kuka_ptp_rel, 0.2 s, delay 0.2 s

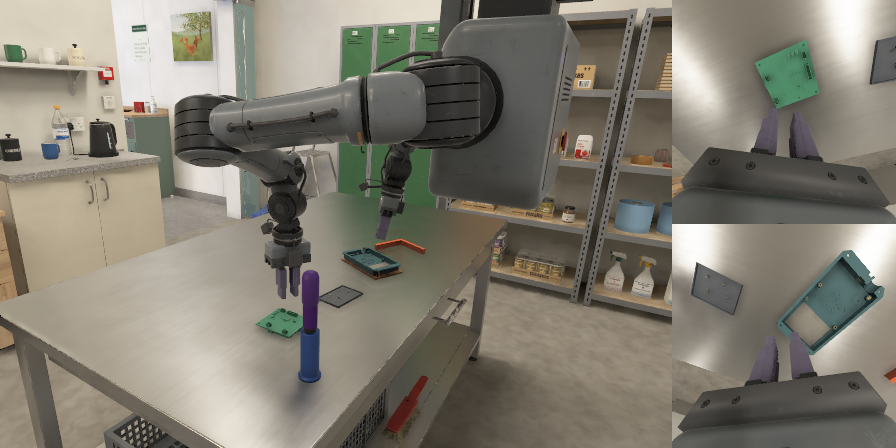R joints 87 76 -112 119 -56 -11 -78, 381 -344 141, 13 16 -98, 46 -88 -8, 20. L joints 83 23 -108 102 -71 -11 -42, 412 87 112, 0 0 -100, -50 -87 0, 20. Torso joints 466. Base. Camera -153 820 561, 49 -82 -29, -85 -52 3

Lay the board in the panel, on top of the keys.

L: GRIP(20.0)
